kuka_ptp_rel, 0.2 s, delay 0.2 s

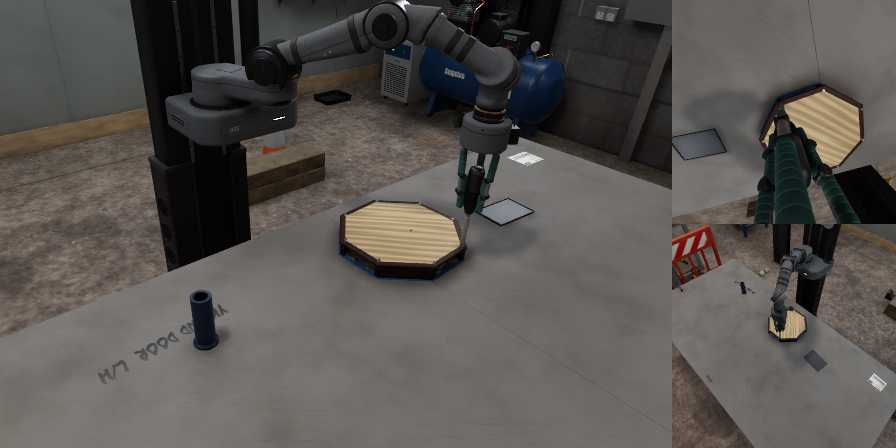R joints -24 -5 59 56 -20 77 -19, 629 303 165, -1 1 -100, 43 -90 -2, 35. Torso joints 791. Base. Camera 1184 -618 715, -63 58 -52, 66 75 4

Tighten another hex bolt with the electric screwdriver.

PTP_REL {A1 -0.02, A2 0.02, A3 0.10, A4 -0.30, A5 -0.11, A6 0.24, A7 -0.07}
GRIP(26.3)
